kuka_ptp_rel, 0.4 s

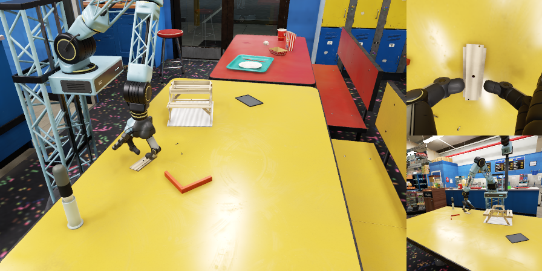R joints 7 46 -37 128 62 29 108, 429 -304 35, -4 2 -100, -92 38 5, 33, tips 0 -29 158, 30 123 158, 0 27 160, -30 125 157. Torso joints 511. Base. Camera 826 -1326 729, -12 86 -49, 99 14 -1

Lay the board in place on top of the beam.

PTP_REL {A1 2.91, A2 1.53, A3 3.45, A4 -0.28, A5 4.05, A6 -2.54, A7 -3.62}
